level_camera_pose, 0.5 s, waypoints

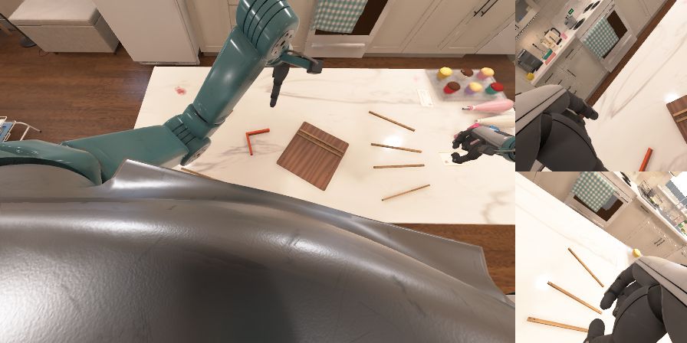R 608 480 250, -1 100 0, 39 1 92, 6, tips 16 31 107, 19 60 103, 6 44 70. L 54 345 381, 0 100 0, -25 0 -97, 72, tips 15 12 123, 15 -105 124, 6 -44 74. Base. Head 15 69. Camera 808, 0 93 36, 100 0 0
R652620313499600500539501592006t500500500i500500500m500500500 L514586345500600500475500403072t500500500i500500500m500500500 B500500500 E500500

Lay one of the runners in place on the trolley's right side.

R661620313500600500541500591000t501500499i500502505m500500503 Lm500500501
